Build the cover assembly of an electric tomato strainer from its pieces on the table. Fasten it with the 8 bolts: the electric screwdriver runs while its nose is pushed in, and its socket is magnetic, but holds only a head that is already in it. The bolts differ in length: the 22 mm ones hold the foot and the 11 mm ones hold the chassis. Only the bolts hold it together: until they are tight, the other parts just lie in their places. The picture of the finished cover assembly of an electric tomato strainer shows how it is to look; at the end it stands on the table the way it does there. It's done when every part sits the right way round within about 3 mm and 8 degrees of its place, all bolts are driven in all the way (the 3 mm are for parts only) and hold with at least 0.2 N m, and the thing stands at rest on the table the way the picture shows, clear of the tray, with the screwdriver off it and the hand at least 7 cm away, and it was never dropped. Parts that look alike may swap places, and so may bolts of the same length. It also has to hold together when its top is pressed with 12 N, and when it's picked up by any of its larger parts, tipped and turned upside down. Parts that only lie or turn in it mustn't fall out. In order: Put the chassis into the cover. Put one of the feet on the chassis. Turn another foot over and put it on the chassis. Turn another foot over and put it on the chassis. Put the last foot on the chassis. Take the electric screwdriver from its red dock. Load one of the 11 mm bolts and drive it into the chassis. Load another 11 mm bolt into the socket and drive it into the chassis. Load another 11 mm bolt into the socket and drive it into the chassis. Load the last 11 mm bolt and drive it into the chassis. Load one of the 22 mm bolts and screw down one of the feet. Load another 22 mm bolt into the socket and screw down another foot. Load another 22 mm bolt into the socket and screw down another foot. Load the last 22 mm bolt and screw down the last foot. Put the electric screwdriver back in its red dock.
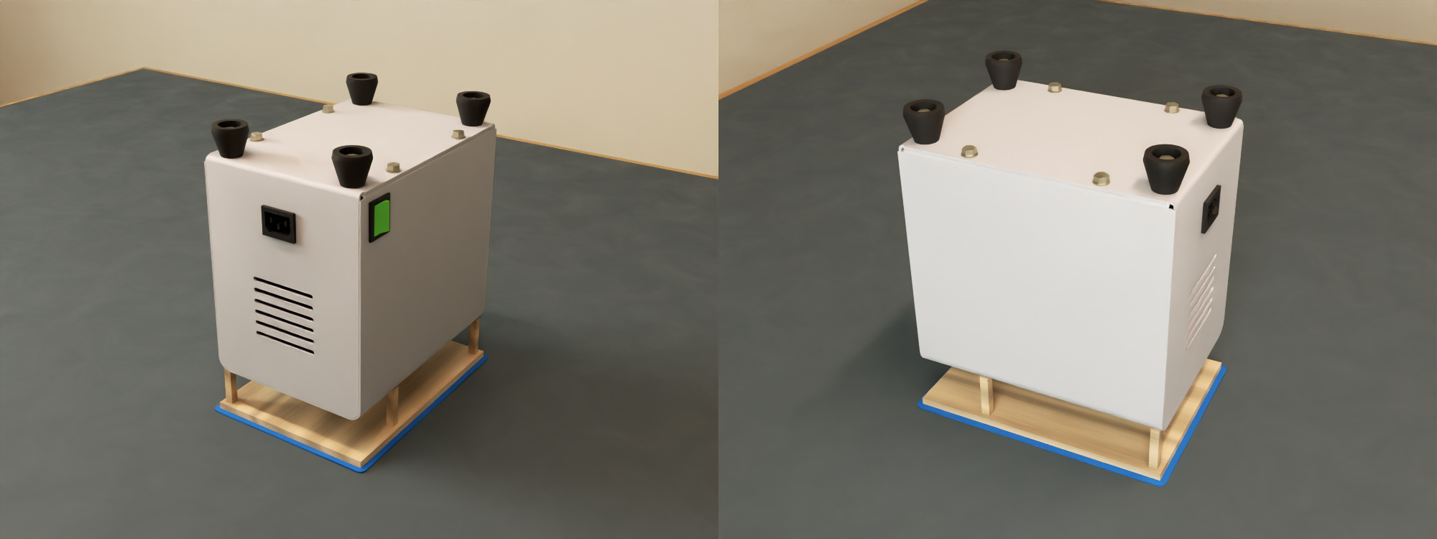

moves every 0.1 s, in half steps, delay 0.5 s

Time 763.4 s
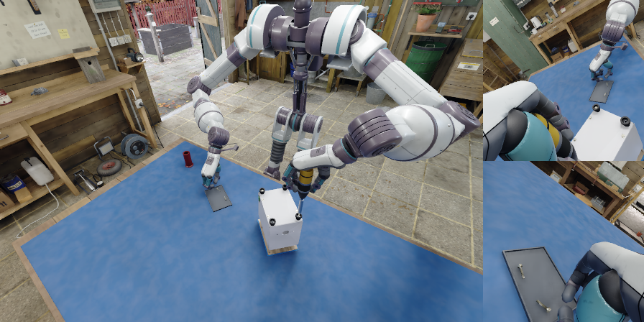C540 R454705449498600497450496413000t524544633i527573635m508554593e431631582 L541627367497600501595503470027t522467653i534423655m510418654e661603406

hold
hold
hold
hold
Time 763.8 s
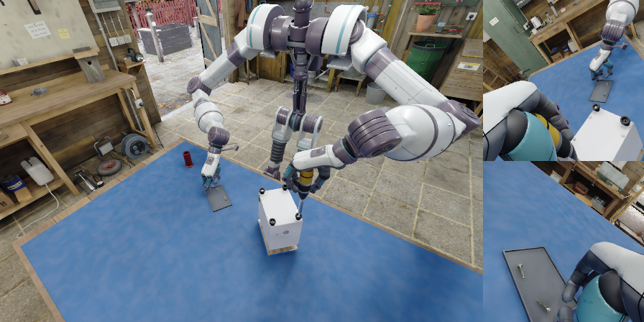C540 R455705450498600497450496413000t524544633i527573635m508554593e431631582 L541627367497600501595503470026t522467653i534423655m509418654e661602405

hold
hold
hold
hold
hold
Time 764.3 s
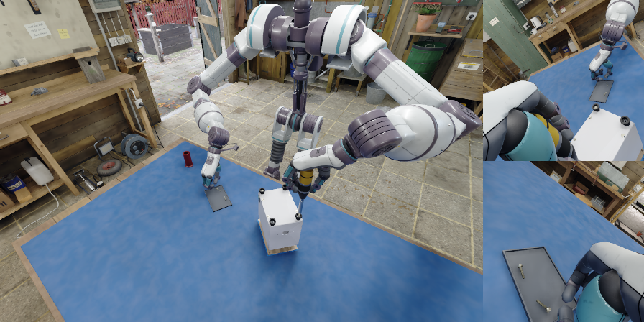C540 R454705449498600497450496413000t524544633i527573635m508554593e431631582 L541627367497600501595503470026t523467653i534423655m508418654e661602405

hold
hold
Lt501471491
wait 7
Lt500471491
hold
hold
hold
hold
hold
hold
